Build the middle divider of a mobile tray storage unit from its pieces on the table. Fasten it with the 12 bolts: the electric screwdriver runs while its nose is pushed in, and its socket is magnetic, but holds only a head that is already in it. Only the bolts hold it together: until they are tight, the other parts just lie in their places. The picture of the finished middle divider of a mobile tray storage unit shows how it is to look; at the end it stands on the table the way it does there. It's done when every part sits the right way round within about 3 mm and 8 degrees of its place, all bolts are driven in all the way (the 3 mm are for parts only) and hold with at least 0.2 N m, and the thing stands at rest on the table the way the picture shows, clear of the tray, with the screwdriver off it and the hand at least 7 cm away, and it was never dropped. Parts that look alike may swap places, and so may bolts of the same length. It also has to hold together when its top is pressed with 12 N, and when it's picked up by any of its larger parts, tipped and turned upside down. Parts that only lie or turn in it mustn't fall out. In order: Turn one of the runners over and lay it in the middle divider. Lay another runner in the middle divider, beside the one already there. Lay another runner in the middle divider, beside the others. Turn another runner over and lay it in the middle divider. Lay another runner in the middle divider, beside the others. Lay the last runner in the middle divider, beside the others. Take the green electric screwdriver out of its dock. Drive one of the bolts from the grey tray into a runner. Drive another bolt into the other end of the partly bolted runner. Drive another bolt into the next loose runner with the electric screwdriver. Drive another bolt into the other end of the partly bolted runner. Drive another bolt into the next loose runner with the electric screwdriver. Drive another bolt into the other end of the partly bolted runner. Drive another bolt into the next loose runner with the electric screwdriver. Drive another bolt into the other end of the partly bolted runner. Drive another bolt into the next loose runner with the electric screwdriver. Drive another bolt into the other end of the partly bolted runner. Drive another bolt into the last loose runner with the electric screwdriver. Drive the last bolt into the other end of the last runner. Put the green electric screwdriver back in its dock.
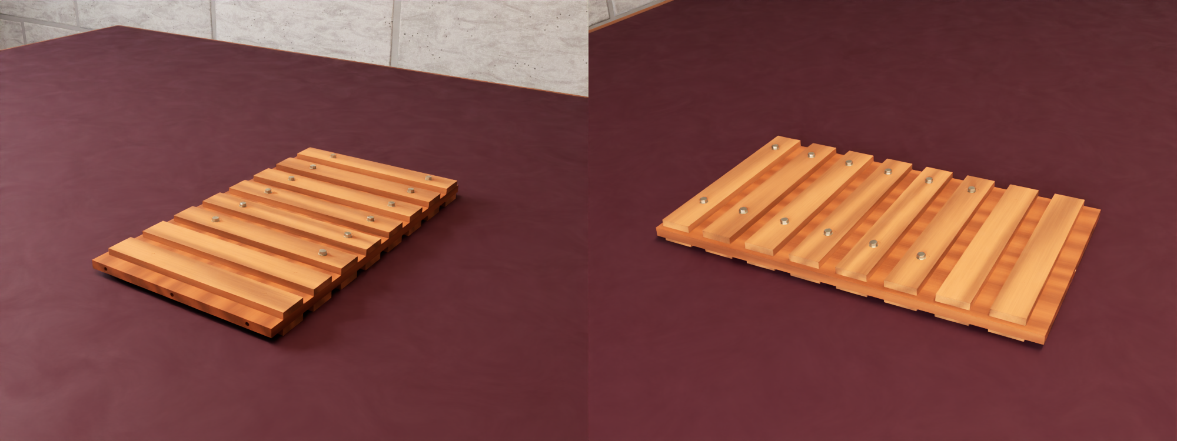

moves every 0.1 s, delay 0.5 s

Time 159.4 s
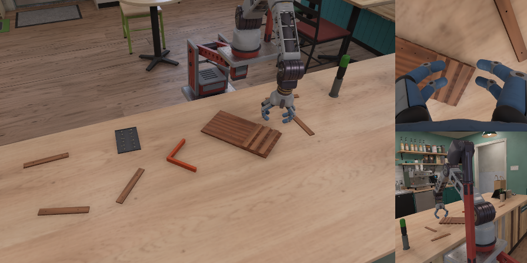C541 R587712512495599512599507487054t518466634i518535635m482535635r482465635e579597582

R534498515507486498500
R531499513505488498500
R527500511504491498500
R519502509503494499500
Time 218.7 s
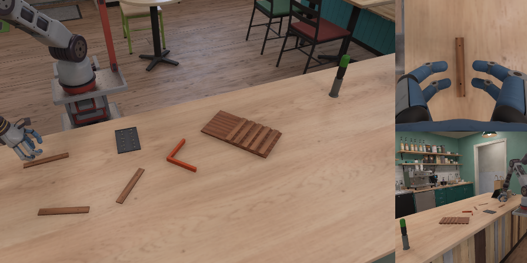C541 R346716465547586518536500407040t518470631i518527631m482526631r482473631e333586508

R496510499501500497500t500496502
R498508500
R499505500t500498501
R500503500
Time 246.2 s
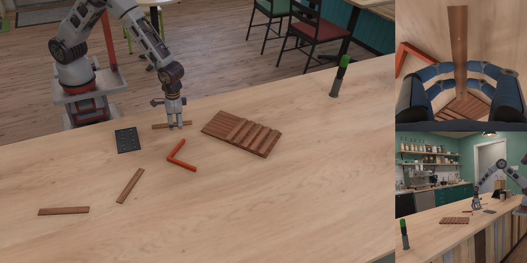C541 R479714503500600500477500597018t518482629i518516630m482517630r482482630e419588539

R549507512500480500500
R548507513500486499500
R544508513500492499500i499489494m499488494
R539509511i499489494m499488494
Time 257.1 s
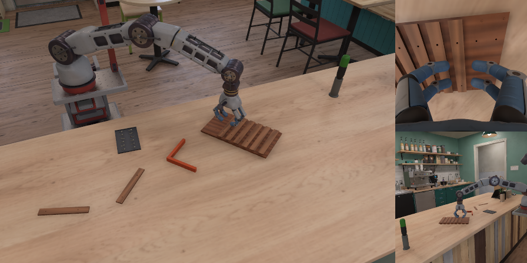C541 R534720516501600501420500560040t519472631i518528631m482528631r482472631e450630546

R463494468504532501500
R465496470504533502500
R466495471504533502500
R467496472504532502500
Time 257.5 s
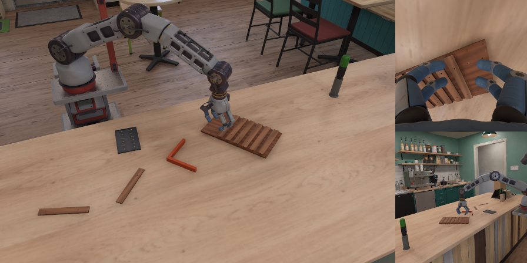C541 R521716505502600504443498582054t519465634i518535635m482535635r482465635e443617540

R468496473505532502500
R469497474505532503500
R469495473505532504500
R469496473505532504500
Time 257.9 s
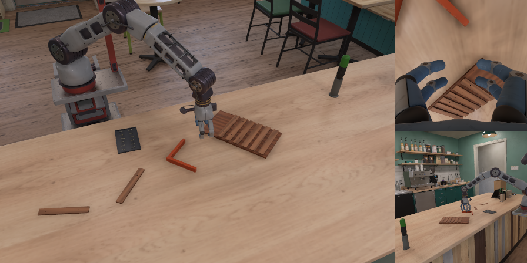C541 R506713492504600509487492599054t519465634i518535635m482535635r482464635e433609531

R468497473505532504500
R468497474505532505500
R468497473506532505500
R468497472506532505500
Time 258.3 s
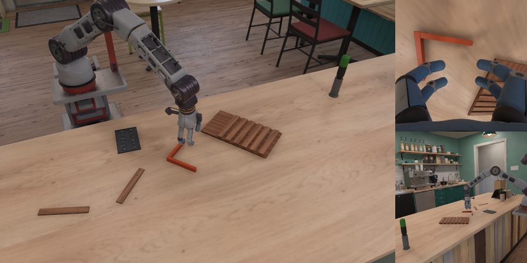C541 R492712481505599513534486593054t519465634i518535635m482535635r482464635e425605524

R467498471506532506500
R466498470506532506500
R463499469506531506500
R462499467506530507500
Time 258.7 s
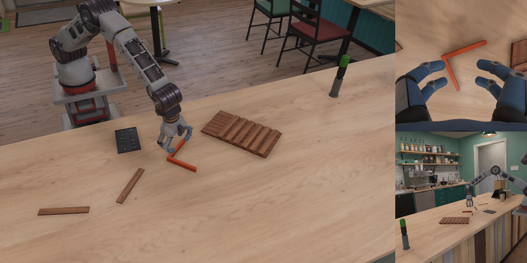C541 R479710470507598518574483565054t519465634i518535635m482535635r482464635e418603517

R462499467506529507500
R463499469505526506500
R468499474504520505500
R475501478503515504500
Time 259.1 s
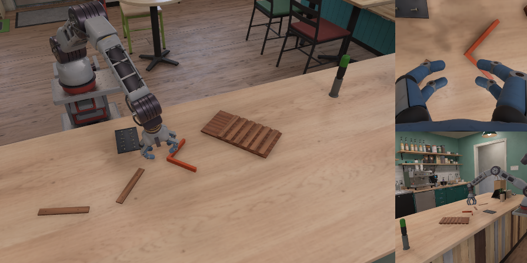C541 R465709457509597523596486522054t519465634i518535635m482535635r482464635e410604509

R481502484502510503500
R486502489501506502500
R491503493501504501500
R494503495500503501500
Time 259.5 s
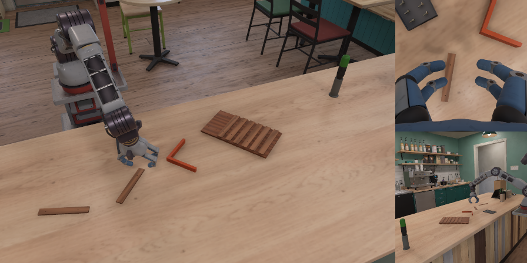C541 R449708443511596527598494482054t519465634i518535635m482535635r482464635e401607501

R496502497
hold
R500500500
hold
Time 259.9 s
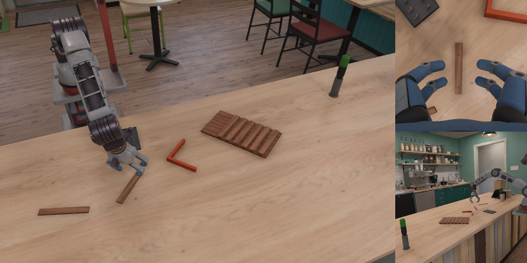C541 R442709437511595529595499468054t519465634i518535635m482535635r482464635e397610496

hold
hold
hold
hold
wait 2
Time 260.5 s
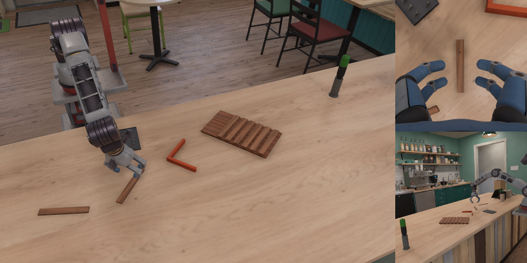C541 R441710436511595529594499467054t519465634i518535635m482535635r482464635e396611495

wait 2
Rt500501499i500499498m500499498r500501498
R499504499499500501500t500506497i500495496m500495496r500505496
R498509498496500502500i500492496m500492496r500508496
R498513497493501502500t500506498i500490497m500491497r500510497
R499513496491501503500t500506499i500497499m500497499r500503499
R498516496489500505500i500497499m500497499r500503499
R498519497487500505500i500498500m500497500r500502500
R498519498487500504500m500497500r500503500
R499518497489500504500
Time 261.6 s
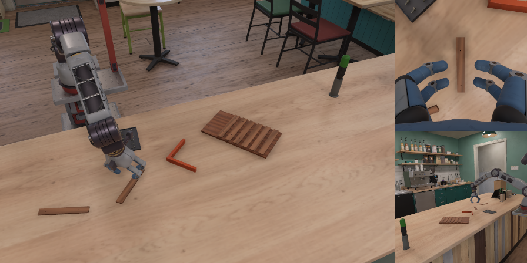C541 R440712436509596525594500466043t519471631i518530632m482530631r482470631e396611495

R499519497493500503500
R499521498
R499516498
R500511499
